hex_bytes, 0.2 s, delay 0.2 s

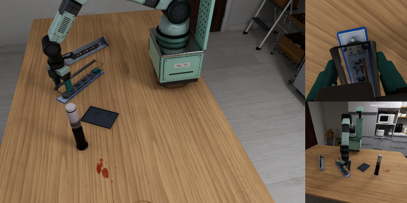R -416 793 914, 0 100 0, -85 0 53, 66. Camera 859, 1 70 72, 100 -2 0

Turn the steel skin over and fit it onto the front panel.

8017FE8128008008006B1
